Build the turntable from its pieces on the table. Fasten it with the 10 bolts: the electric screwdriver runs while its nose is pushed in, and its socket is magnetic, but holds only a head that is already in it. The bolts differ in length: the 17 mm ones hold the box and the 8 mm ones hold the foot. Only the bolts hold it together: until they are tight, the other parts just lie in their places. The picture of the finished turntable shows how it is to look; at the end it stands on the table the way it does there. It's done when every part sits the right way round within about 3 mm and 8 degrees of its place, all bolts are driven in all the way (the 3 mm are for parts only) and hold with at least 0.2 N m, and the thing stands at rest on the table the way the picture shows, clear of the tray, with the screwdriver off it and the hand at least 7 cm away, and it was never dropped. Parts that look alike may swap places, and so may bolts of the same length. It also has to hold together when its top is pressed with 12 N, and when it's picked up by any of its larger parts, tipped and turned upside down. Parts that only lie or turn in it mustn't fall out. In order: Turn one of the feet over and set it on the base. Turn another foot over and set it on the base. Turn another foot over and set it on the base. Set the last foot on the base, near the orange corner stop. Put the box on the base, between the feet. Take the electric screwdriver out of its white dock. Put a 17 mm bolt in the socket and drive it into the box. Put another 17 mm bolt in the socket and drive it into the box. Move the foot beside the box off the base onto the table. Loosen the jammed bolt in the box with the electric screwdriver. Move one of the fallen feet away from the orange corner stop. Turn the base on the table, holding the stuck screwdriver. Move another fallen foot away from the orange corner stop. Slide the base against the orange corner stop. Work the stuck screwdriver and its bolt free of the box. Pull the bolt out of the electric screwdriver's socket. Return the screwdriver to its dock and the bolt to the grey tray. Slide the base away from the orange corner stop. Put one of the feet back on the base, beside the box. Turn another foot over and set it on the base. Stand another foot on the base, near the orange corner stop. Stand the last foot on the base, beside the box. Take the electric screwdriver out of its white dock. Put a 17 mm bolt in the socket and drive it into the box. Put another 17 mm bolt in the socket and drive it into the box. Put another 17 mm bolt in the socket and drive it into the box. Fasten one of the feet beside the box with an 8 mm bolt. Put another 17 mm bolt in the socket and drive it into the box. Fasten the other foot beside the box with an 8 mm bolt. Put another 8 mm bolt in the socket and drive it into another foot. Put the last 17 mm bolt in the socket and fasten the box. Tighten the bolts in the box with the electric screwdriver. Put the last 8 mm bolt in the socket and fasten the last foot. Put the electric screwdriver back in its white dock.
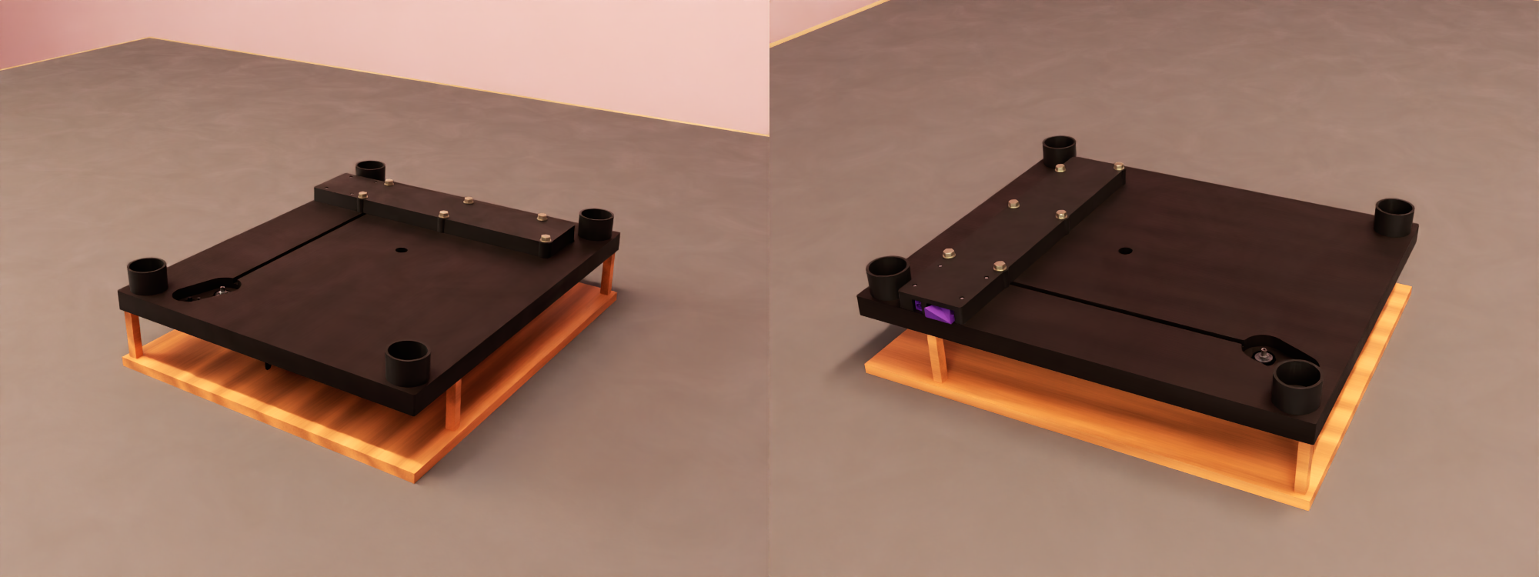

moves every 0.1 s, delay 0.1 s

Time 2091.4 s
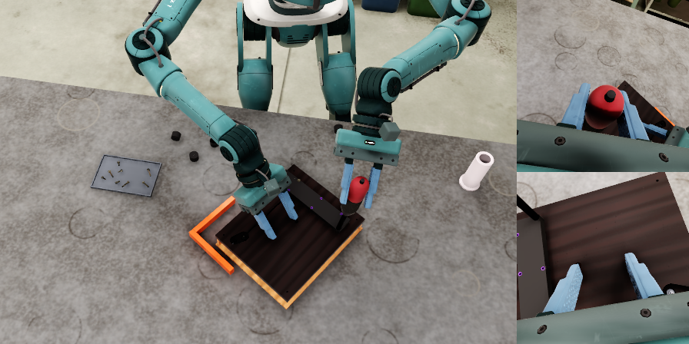C557 R515753378541580456428498430056e442703456 L547709365482563425402493518034e608685461

L506503503498499501500
L504503502498500500500
L504503501498500500500e507498502
L504503501
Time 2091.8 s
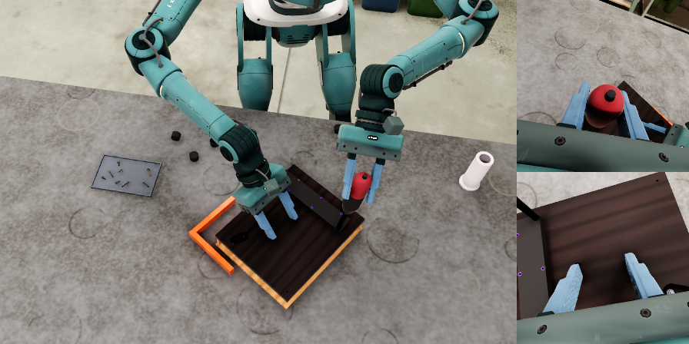C557 R515753378541580456428498430056e442703456 L548709367480561423402491518034e612685462

L503503501498500499500
L503503501498499499500
L503503501498499499500
L502503501497499499500
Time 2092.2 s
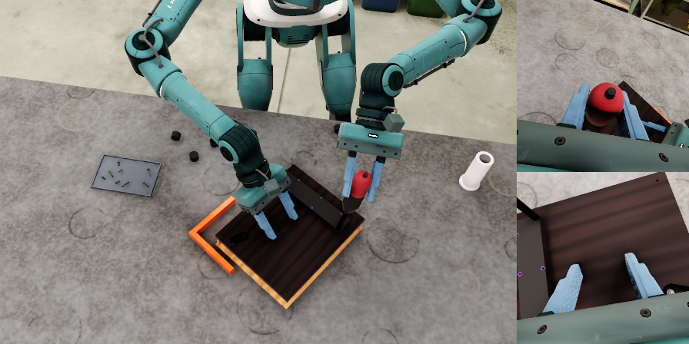C557 R515753378541580456428498430056e442704456 L548709368480560422402491518034e613685462

L502502501497499499500
L502502502
L502502503497499500500
L502502503
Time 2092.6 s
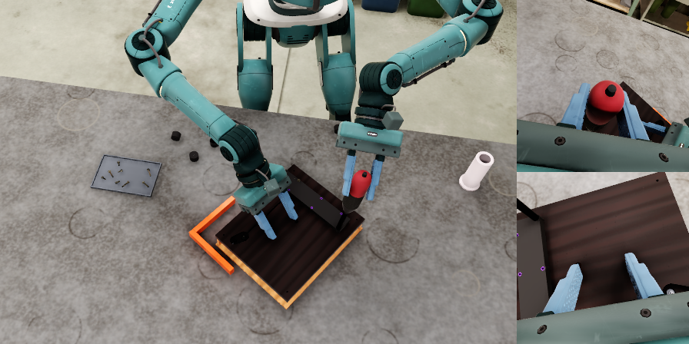C557 R515753378541580456428498430056e442704456 L548709369481558421402492518034e614685462

L501502503498500499500
L500502503497500499500
L500502503
L500502504497500499500
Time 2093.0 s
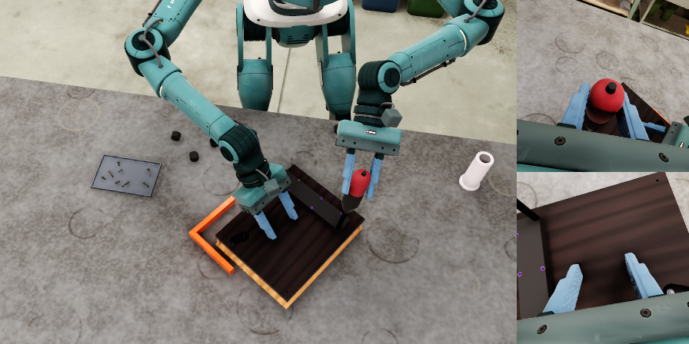C557 R515753378541580456428498430056e442704456 L548709370481556420402492518034e614685462

L499502504497500499500
L499502504497500498500
L498502505
hold
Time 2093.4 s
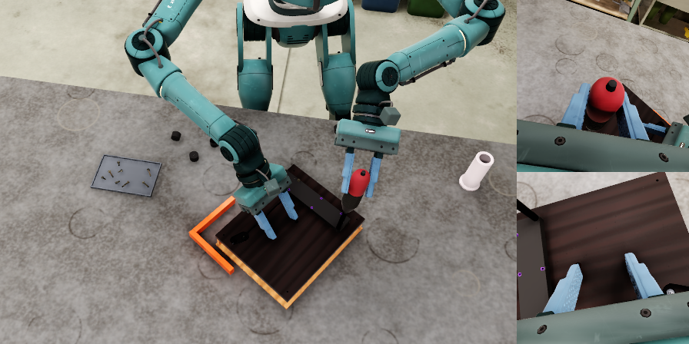C557 R515753378541580456428498430056e442704456 L547709370481554418402494518034e615686462

hold
hold
hold
L499502503499500499500
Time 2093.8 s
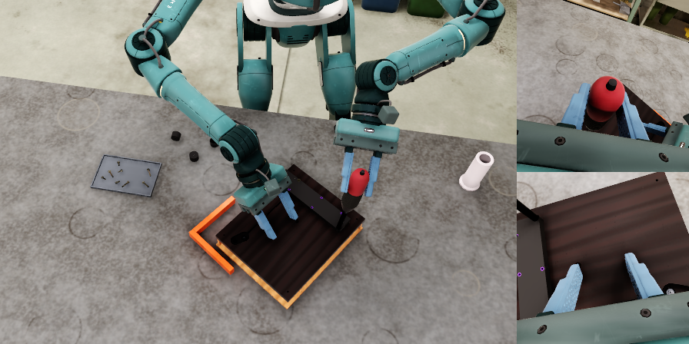C557 R515753378541580456428498430056e442703456 L547709370482554418402494518034e615686462

hold
hold
hold
hold
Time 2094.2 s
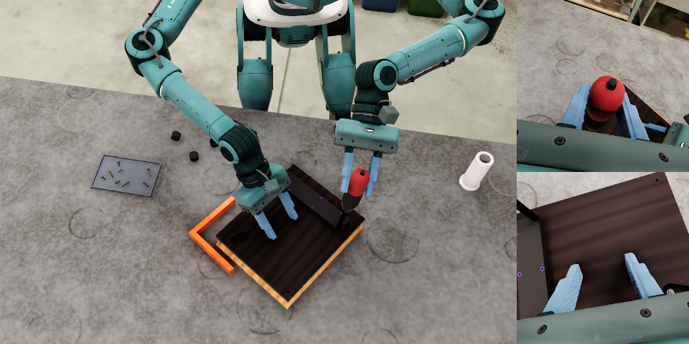C557 R516753378541580456428498430056e442704456 L547709370482554418402494517034e615686462

hold
hold
hold
hold
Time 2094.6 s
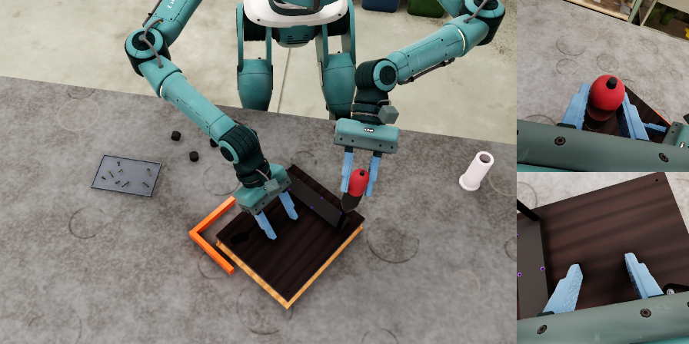C557 R516753378541580456428498430056e442704456 L547709370482554418402494518034e615686462

hold
hold
hold
hold
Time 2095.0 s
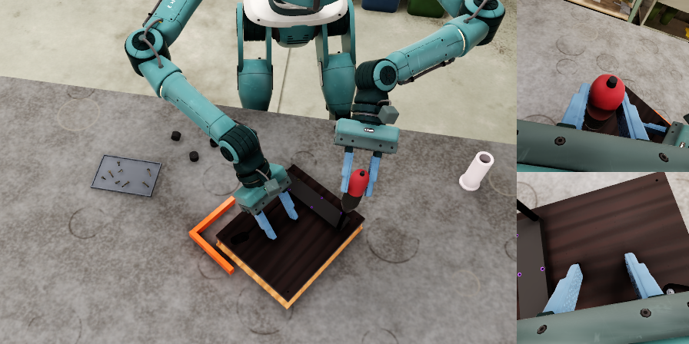C557 R516753378541580456428498430056e442704456 L547709370482554418402494518034e615686462

hold
R493519501
hold
hold
